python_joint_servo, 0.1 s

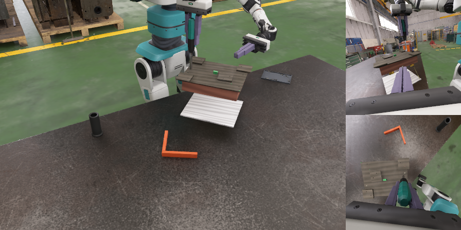R joints 127 52 -112 114 -67 88 132, 395 -229 320, 0 0 -100, -96 -26 0, 27. L joints 35 47 -56 92 -38 53 -96, 430 40 185, 0 -99 -14, -100 0 -1, 2. Torso joints 396. Base. Camera 1202 -1065 802, -60 54 -59, 67 74 0
right.servo_j([2.213, 0.907, -1.952, 1.992, -1.161, 1.544, 2.309])
right.gripper.move(0.027)
left.servo_j([0.603, 0.824, -0.981, 1.603, -0.663, 0.918, -1.681])
left.gripper.move(0.002)
torso.move(0.396)
base.move(0.000, 0.000, 0.000)

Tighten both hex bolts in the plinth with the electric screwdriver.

right.servo_j([2.214, 0.906, -1.954, 2.000, -1.169, 1.540, 2.318])
right.gripper.move(0.017)
left.gripper.move(0.000)
